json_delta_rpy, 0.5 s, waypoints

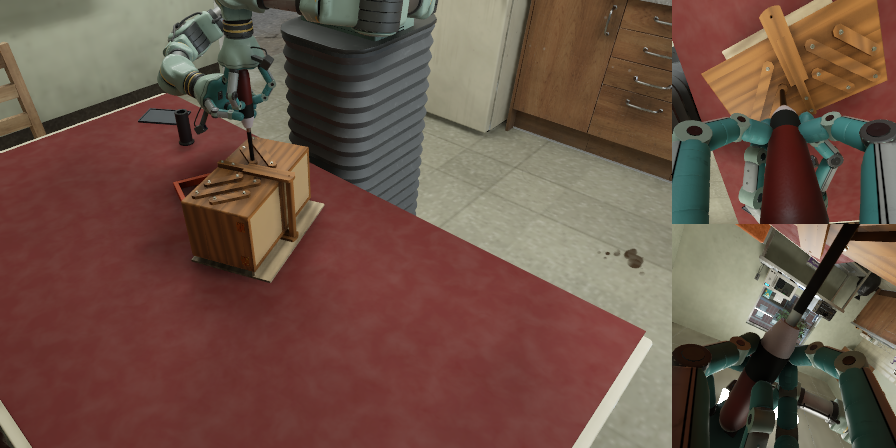R 510 110 299, -10 99 -10, -99 -10 -1, 21, tips 0 -33 146, 9 8 142, -6 9 141. L 520 113 316, 4 3 -100, 90 44 4, 26, tips 0 23 132, 17 -10 131, -19 -9 132. Base. Camera 1199 1000 835, -58 -54 -61, -67 74 -1

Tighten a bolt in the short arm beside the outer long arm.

{"right": {"position": {"x": -2.6, "y": -0.5, "z": -0.1}, "rotation": {"roll": -0.3, "pitch": 0.4, "yaw": 0.5}, "grip": 0.05, "thumb": {"thumb_x": 0.0, "thumb_y": 31.2, "thumb_z": -14.1}, "index": {"index_x": -13.8, "index_y": -18.2, "index_z": -13.0}, "middle": {"middle_x": 8.3, "middle_y": -18.1, "middle_z": -9.1}}, "left": {"position": {"x": 0.5, "y": 0.6, "z": -7.5}, "rotation": {"roll": -0.1, "pitch": 0.0, "yaw": -0.1}, "grip": 0.08, "thumb": {"thumb_x": 0.0, "thumb_y": -15.0, "thumb_z": -9.8}, "index": {"index_x": -18.5, "index_y": 12.3, "index_z": -14.0}, "middle": {"middle_x": 18.7, "middle_y": 9.2, "middle_z": -13.9}}, "base": {"forward": 0.0, "left": 0.1, "turn_left": 0.0}}
